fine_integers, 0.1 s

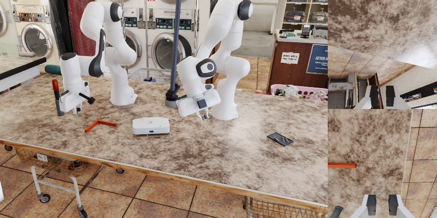R 620 -321 201, 0 0 -100, 100 -2 0, 17. L 539 308 220, 25 43 -87, -58 79 23, 10. Camera 1658 477 808, -85 -28 -44, -31 95 0
61999,-32077,20141,22445,21964,-46,1651,53882,30821,22022,-7737,26085,5032,951

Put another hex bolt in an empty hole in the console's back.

62002,-32090,20158,22447,21961,-46,1651,53411,36154,21931,-11176,24463,3736,976
